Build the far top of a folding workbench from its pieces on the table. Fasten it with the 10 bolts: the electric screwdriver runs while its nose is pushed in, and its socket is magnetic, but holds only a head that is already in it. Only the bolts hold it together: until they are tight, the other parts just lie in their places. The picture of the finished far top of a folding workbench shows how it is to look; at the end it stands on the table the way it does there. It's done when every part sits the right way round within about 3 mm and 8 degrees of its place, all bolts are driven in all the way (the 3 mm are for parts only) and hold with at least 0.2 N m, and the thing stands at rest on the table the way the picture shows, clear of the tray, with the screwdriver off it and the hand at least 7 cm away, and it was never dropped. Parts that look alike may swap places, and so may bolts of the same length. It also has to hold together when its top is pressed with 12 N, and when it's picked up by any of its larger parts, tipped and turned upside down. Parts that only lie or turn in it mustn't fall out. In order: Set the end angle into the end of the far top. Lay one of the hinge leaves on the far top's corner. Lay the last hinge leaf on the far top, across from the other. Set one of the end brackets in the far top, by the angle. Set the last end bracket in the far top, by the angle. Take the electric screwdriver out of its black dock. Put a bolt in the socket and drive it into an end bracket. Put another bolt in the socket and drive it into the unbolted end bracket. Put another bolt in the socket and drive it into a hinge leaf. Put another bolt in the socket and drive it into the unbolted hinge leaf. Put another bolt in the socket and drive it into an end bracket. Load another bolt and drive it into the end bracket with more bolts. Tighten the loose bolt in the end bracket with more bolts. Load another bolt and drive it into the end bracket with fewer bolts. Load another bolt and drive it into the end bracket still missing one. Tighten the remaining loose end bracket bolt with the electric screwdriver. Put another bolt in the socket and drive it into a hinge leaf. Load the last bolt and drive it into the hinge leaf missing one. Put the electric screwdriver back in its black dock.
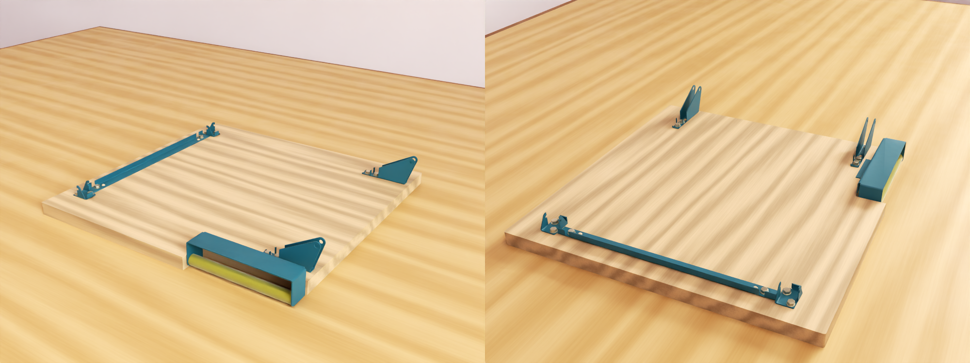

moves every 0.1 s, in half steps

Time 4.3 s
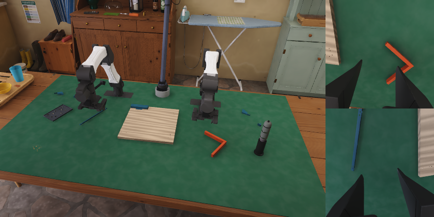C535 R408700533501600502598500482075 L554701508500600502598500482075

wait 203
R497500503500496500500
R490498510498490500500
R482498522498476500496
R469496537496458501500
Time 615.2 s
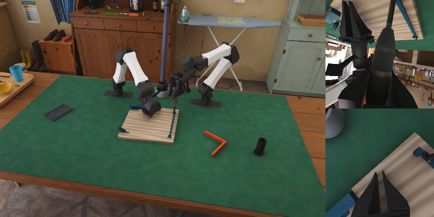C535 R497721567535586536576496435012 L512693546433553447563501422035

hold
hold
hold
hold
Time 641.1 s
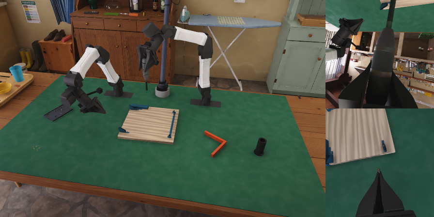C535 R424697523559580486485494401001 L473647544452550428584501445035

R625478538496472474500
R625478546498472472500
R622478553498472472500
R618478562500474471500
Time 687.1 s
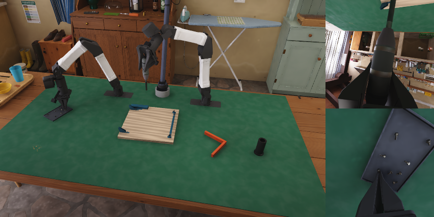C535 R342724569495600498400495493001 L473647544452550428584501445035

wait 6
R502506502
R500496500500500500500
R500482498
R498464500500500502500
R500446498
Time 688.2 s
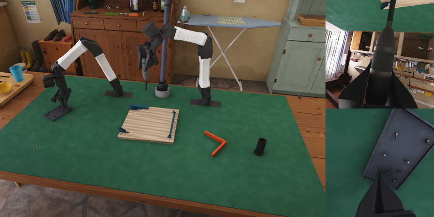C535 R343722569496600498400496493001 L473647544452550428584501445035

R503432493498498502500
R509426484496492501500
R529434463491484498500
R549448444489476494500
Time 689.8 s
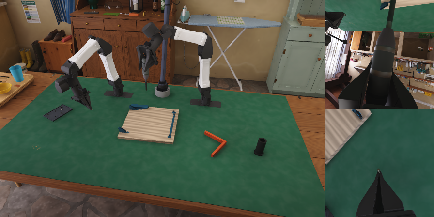C535 R400701535536590475436504423001 L473647544452550428584501445035

R628480486485454477500
R629480492485454477500
R630482502487456476500
R629486511490456474500
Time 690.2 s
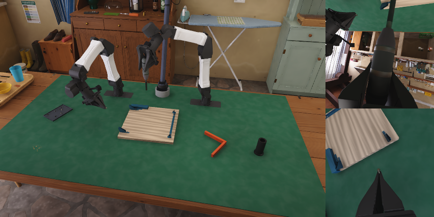C535 R422698533554582480459504409001 L473647544452550428584501445035

R627484519492456473500
R624480524492456471500
R622478533492458471500
R622480541493458469500
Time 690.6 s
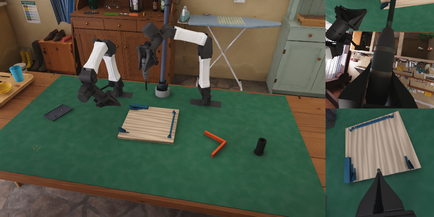C535 R443694537570571491484503401001 L473647544452550428584501445035

R619480550495458468500
R616478552497458468500
R611478560497458468500
R606478563497460468500
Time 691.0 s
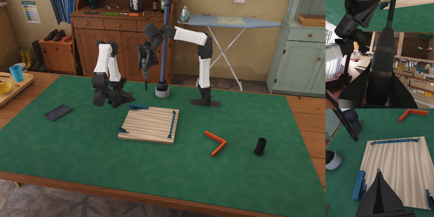C535 R463690546582556508510500400001 L473647544452550428584501445035

R593480561498468472500
R577484551500476480500
R555490535499486486500
R535492521
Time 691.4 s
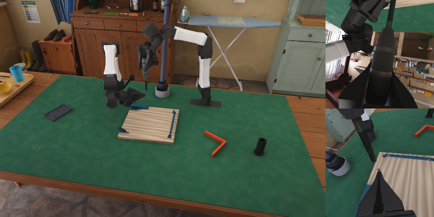C535 R475688554587546519523498403001 L473647544452550428584501445035

R519494512
R510496506500498498500
hold
hold
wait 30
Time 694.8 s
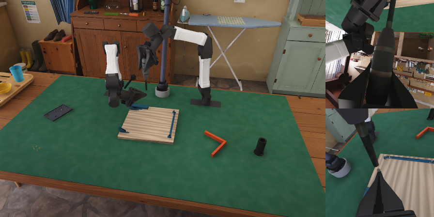C535 R477688555587546520523497403001 L473647544452550428584501445035

hold
R502498500500500500500 L495468495
R500500500 L495474497494498518500
L495480497
L495480495
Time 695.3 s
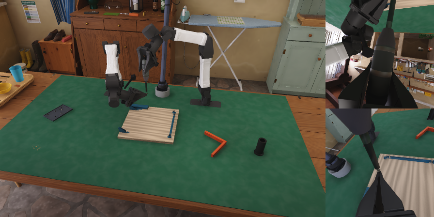C535 R477688555587546519523498403001 L473650544452550428584501445035

L493474495
L493470495
R502494500500500498500 L495472497495500513500
R502488500501500494500 L496478499496500511500
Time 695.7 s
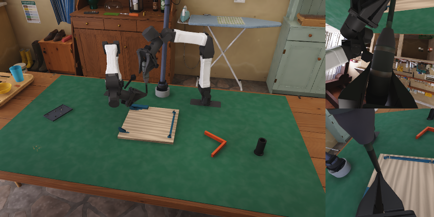C535 R477687555587546520523498403001 L473652544452550428584500445035

R502484498500502492500 L498478498496500511500
R504480499 L500480502496498511500
L502482500
L502482500498498509500
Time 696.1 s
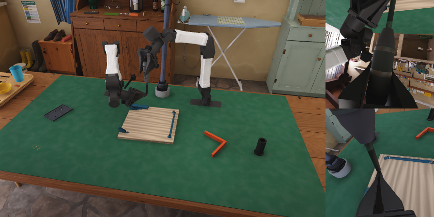C535 R477687555587545520523498403001 L474652544452549427584501445035

L504484501
R504482499500500492500 L505484503
R503482497504502481500 L504488499
R501482496507504466500 L499492494498500502500
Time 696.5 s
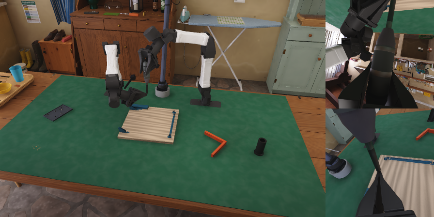C535 R477687555589542520523498403001 L474652544452549427584502446035

R504484499512504454500 L491494498498516502500
R504484501512502450500 L487492505501538504500
R504482499510502461500 L483492508501556504500
R501480496507504474500 L484488512499564506500
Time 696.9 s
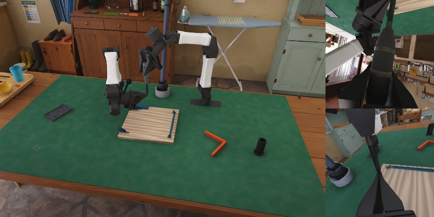C535 R478688556595522523524499403001 L472653545437551441570502428035

L485486514497564507500
L487484515497564507500
L487484515497564507500
L489486515499566506500
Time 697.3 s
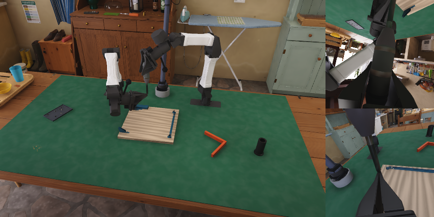C535 R477688555595521522523498403001 L470654548420552470538504407035

L491486514497566507500
L493486516497566507500
L495486515497564507500
L497484515499562506500
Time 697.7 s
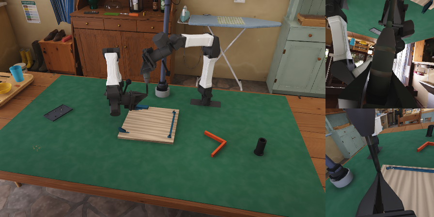C535 R477688555595521522523498403001 L470654552414551503499505400035

L498486509497546507500
L498486500497526507500
R501484496502502491500 L497480495495510507500
R502490498501502496500 L494470489494504510500
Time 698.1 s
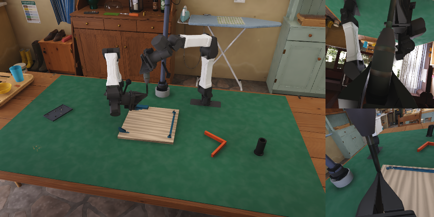C535 R478688556595521523524499403001 L470654553415550517484507402035

R500494498501502496500 L494464489492502512500
R500498498502502498500 L494460489491500514500
L494460489489500515500
R502498502500500498500
R500498502500500498500
R500500500
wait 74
R500500500500500500514 L492460493491502514500
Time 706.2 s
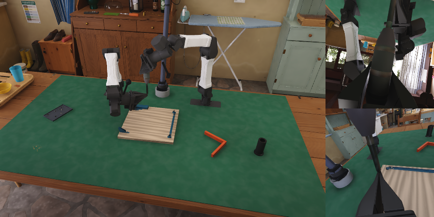C535 R478688555595521523523499403001 L470653553415550518484507402035

R500500500500500500511 L491460498
L492460500493504516500
L491460498
R498502498
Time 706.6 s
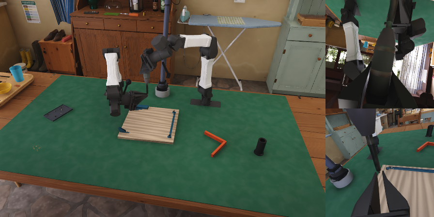C535 R478688555595521523523499403012 L470653553415550518483508402035

R491504496
R482506492500500502500
R469506488
R461504488
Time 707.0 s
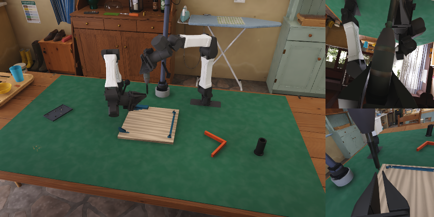C535 R475689554595521522523499403012 L470653553415550518483507402035

R461502490
R463506492499502504500 L485464499491500516500
R464514496496502511500 L478472501489496517500
R454534498494504520500 L463488500486486519500
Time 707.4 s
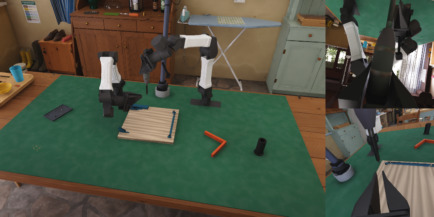C535 R468690553595524521522499403012 L469654553415550517485507401035

R436556498490506531500 L447508503483476526500
R416574498489508541500 L439522509483466532500
R405584496488512548500 L442530517486458540500
R399588496491514551500 L452528525492454547500
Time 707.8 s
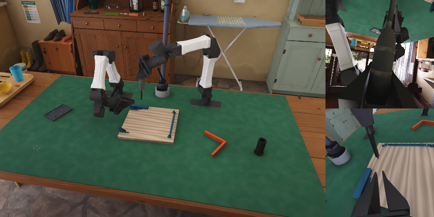C535 R455701552588545516519497402012 L462665554410544497504501400035

R396586494493518551500 L468522532497458550500
R405574494494518546500 L480510531498468546500
R421556497496516538500 L485500524498480537500
R447536499499510525500 L483488516
